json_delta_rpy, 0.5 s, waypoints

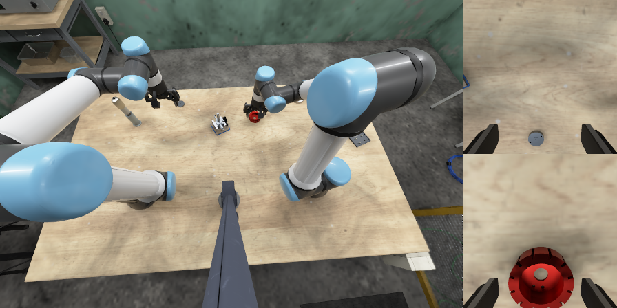R 465 -180 35, -1 1 -100, 0 100 1, 85. L 439 271 191, 0 0 -100, 0 100 0, 85. Camera -103 -4 839, 38 -2 -92, -6 -100 0

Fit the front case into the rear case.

{"right": {"position": {"x": 9.3, "y": -60.9, "z": 31.9}, "rotation": {"roll": -0.2, "pitch": 0.3, "yaw": 8.5}}, "left": {"position": {"x": -0.1, "y": -0.1, "z": 0.1}}}
